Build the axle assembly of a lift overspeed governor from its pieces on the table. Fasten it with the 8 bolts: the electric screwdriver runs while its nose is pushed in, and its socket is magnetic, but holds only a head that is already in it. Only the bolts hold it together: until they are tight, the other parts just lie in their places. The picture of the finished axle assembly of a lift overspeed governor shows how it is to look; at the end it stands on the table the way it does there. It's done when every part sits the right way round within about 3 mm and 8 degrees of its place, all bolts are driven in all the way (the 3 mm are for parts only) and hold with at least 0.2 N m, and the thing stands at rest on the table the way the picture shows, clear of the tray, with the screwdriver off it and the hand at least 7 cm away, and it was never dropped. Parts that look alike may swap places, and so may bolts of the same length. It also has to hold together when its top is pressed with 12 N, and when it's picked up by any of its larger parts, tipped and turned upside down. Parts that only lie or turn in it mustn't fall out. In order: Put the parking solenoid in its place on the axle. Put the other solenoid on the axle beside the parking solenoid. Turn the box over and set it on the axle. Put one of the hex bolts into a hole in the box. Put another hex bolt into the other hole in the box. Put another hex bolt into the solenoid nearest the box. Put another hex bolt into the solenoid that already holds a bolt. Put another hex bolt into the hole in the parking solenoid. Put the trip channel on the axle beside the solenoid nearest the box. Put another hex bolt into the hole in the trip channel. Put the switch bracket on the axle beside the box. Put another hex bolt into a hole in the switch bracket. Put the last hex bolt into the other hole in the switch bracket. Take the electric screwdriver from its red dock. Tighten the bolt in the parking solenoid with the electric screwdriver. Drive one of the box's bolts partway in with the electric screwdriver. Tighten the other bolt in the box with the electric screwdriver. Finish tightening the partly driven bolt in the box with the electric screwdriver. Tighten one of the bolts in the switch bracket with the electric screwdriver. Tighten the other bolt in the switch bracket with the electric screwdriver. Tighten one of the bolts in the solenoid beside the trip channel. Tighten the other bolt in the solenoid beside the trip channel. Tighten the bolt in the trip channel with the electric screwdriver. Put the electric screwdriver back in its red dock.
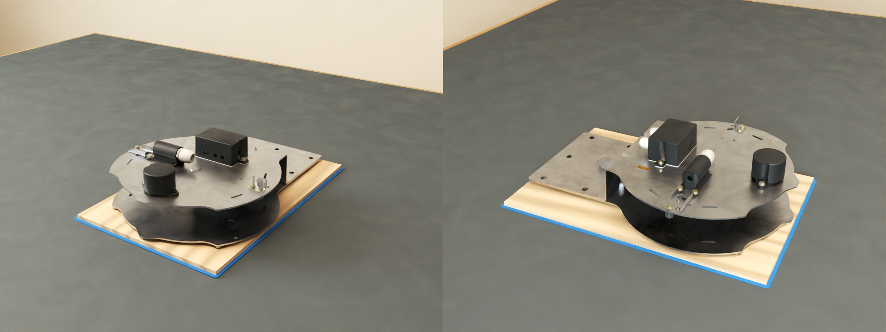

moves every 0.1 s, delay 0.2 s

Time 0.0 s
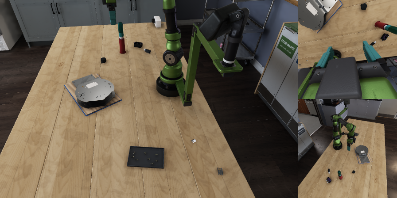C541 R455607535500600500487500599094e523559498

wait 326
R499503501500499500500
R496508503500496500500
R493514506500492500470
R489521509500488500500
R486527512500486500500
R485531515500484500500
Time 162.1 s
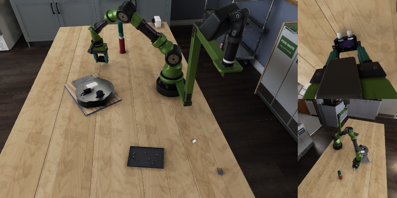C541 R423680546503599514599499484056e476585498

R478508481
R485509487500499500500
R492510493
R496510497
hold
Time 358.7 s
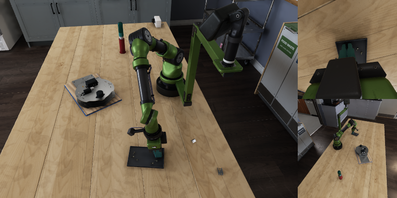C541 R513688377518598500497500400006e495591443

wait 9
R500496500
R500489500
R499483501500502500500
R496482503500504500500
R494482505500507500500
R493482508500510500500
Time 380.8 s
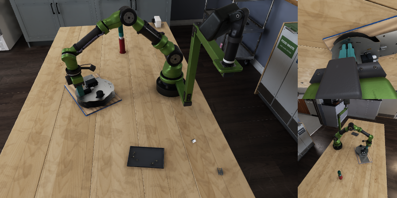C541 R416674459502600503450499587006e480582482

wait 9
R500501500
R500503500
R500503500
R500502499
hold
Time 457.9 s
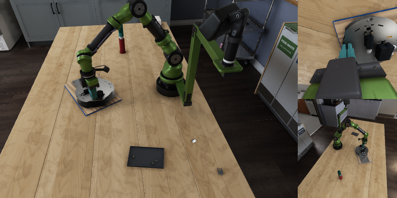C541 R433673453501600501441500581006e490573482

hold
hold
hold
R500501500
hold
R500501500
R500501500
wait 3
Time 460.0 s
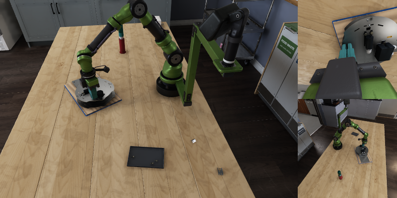C541 R433674453501600501441500581006e491573480

R500502499
hold
R501501500
hold
R501501501
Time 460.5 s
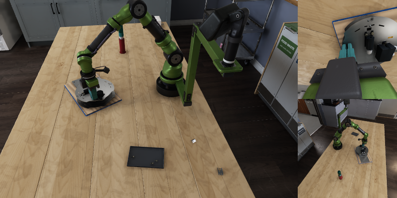C541 R433675453501600501441500581006e490573480

R500501501
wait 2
R499501500
hold
R500501500
hold
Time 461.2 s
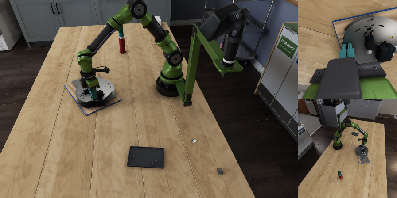C541 R433675453502600501441500581006e490573480

R500500500
R500500500500500500514
R500500500500500500504
hold
hold
hold
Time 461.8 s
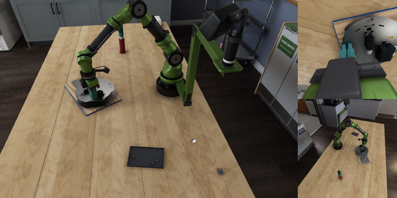C541 R433675453501600501441500581010e490573480

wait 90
R500496500
R499491499
R497486499
R497483498500500500533
R497484498
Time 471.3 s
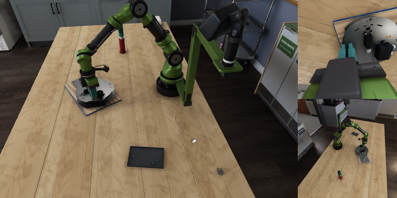C541 R433671453501600501441500581010e492572480

R498488499
R499494500
hold
R500500500
hold
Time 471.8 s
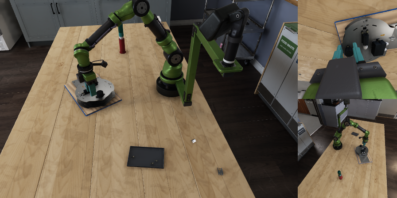C541 R432666452501600501441500581043e493571481

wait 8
R500500499
R503502492501498500500
R509506478502494499500
R517510462504490498500e495507485
R526514448505487499500e493510480
R536516436506484500500e494512474
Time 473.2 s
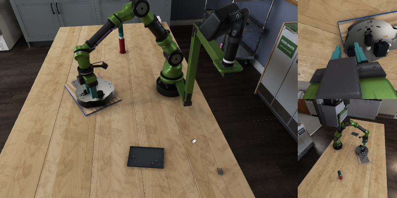C541 R436668443502600505434498575043e492573477

R548517426506480501500e496515468
R560517419504478502500e499517463
R573515416502478504500e503520460
R587512417499478505500e507521458
R598509421495478505500e513522457
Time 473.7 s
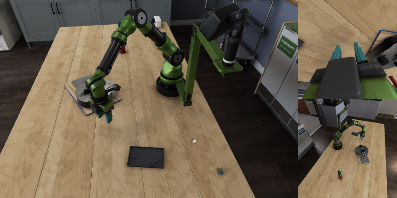C541 R461677407497599514414491549043e491582458

R607504428491479504500e518523458
R613499438489482503500e522524460
R613494451487485500500e525523464
R609491463486488498500e526521469
R600488474487491496500e526520474
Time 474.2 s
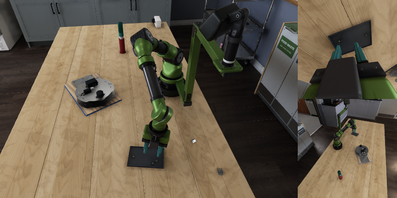C541 R525678366487599494402487513043e502595435

R587487483488494494500e524518479
R571487490490496494500e520514485
R553489495493497495500e515511489
R534493498495498496500
R517497499
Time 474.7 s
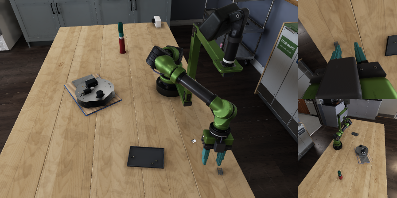C541 R567672358496597475400497504043e515604424

hold
R500500500500500499500
hold
hold
hold
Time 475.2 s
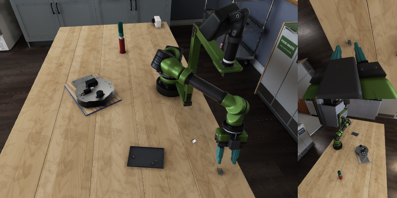C541 R574671357499596472400500503043e516604424

hold
R500501500
R500507500
R501513500e498509496
R501518500
R500521500
R500518500
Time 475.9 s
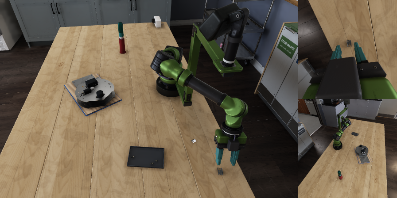C541 R574676357499596472400500503043e516607422

R499514500
R499508500
hold
hold
hold
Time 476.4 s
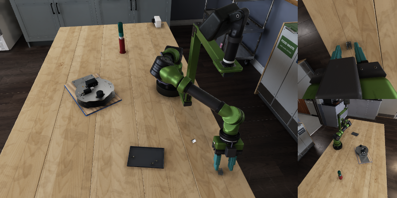C541 R574682357499596472400500503043e516610421

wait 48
R500501500
R499503500
R499505500500500500488
R498505500
R498505500
R499506500
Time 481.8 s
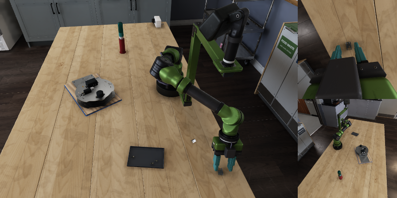C541 R573684357499596472400500503034e515611421

R499506500
R499505500
R499505500
R500505500
R500504500
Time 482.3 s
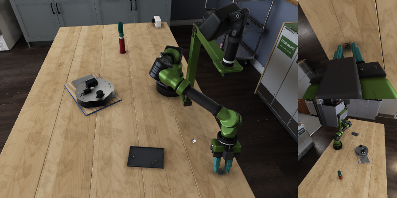C541 R573687357499596472400500503031e515612421

R500503500
R500503500
R501503500
R501503500
R500500500
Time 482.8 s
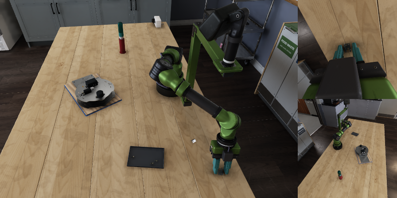C541 R573689357499596472400500503031e515613421

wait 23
R500499500
R500499500500500500469
hold
hold
hold
hold
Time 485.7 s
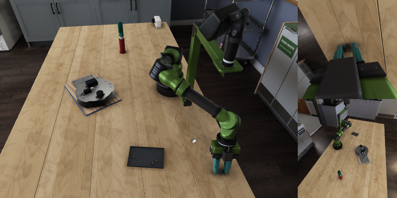C541 R573688357499596472400500503017e515613421

hold
hold
hold
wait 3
Re508487502
hold
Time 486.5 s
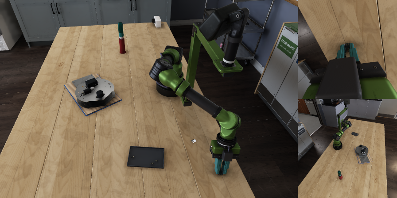C541 R573688357499596472400500503017e515613421

hold
hold
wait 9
R500497500
R499493500e497500501
R499488500e495502501
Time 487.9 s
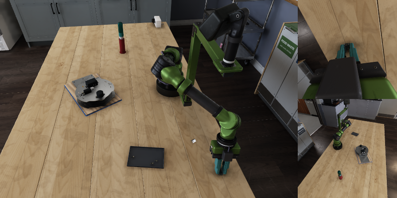C541 R573688357499596472400500503017e517609421

R500486499
R500487499
R500490500
hold
R500498500
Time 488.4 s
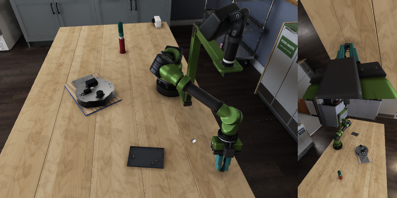C541 R572681357499596472400500503017e516608422

hold
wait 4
R499500500
R496500500
R488501499500501500500
R478501498
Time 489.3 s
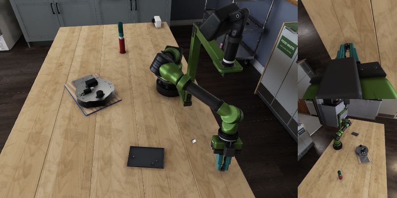C541 R572681357499596472400500503017e515607423

R468501498500502500500
R457501498500503500500e478490513
R446502500500503500500
R436502503500504500500e472485522
R427501507501506500500e472481527
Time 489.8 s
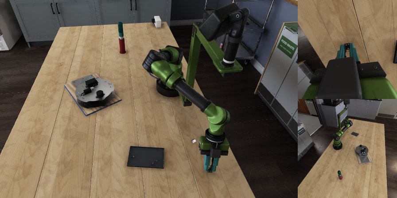C541 R555682356498596472400500507017e504604428

R418500512501508500500e472479532
R410499520500509501500e473478537
R404498528500510501500e476476542
R400497538500512500500e480476545
R398494548500514500500e485476547
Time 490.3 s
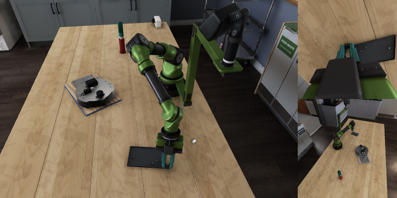C541 R505682365494596473402500522017e489592447

R398492559501515500500e491477547
R402490568501517500500e496479545
R410488575500518500500e500481543
R419486581500518501500e503484540
R429485584501517501500e505486536
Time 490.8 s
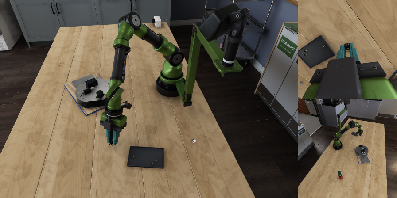C541 R455678394487596475412500547017e484580473

R440484583501517500500e507489530
R451484579500516500500e508491526
R462486572500514500500
R472488562501512500500e506494517
R481489549501509500500
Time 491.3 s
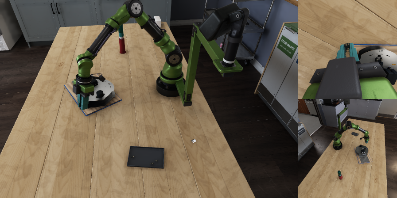C541 R419669442480596481433501574017e487575491

R489493533500506500500
R494496517500504500500
R498499505
hold
hold
